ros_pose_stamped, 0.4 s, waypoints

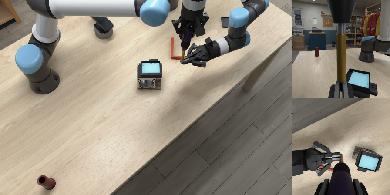R 512 77 385, 0 1 -100, -42 -91 0, 35. L 517 98 196, -34 -93 -9, -94 34 3, 3. Camera 916 -481 1163, -34 30 -89, 66 75 0
right_pose: {position: {x: 0.5118, y: 0.0766, z: 0.3851}, orientation: {x: -0.977, y: 0.215, z: 0.003, w: 0.002}}
right_gripper: {position: 0.0355}
left_pose: {position: {x: 0.5168, y: 0.0982, z: 0.1955}, orientation: {x: 0.431, y: -0.601, z: 0.378, w: 0.557}}
left_gripper: {position: 0.0027}

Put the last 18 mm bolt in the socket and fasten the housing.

right_pose: {position: {x: 0.5118, y: 0.0767, z: 0.3853}, orientation: {x: -0.977, y: 0.215, z: 0.002, w: 0.003}}
right_gripper: {position: 0.0234}
left_pose: {position: {x: 0.5168, y: 0.0982, z: 0.1955}, orientation: {x: 0.430, y: -0.600, z: 0.378, w: 0.558}}
left_gripper: {position: 0.0221}
